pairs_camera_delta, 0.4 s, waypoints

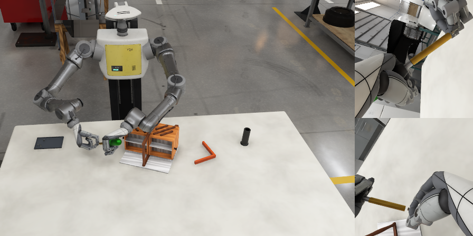R -402 130 1758, 94 28 20, -27 96 -11, 0, tips 19 44 123, 20 56 124, 7 47 75, -11 45 67. L -324 185 1648, -9 99 -8, 87 12 48, 0, tips 23 -65 115, 22 -42 71, 6 -40 72, -11 -39 64. Base. Camera 1333, 5 -80 -60

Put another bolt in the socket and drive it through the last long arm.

R: position x=+0 y=+0 z=+0 thumb thumb_x=+1 thumb_y=+3 thumb_z=-1 index index_x=+0 index_y=-2 index_z=-1 middle middle_x=+0 middle_y=+0 middle_z=-1 ring ring_x=+0 ring_y=+0 ring_z=+0 | L: position x=+0 y=-1 z=+0 rotation rx=+0.1 ry=+0.0 rz=+0.0 thumb thumb_x=+2 thumb_y=-6 thumb_z=-5 index index_x=+1 index_y=-7 index_z=-10 middle middle_x=+0 middle_y=-10 middle_z=-9 ring ring_x=-1 ring_y=-8 ring_z=-7 | base forward=+0 left=+0 turn_left=+0.0
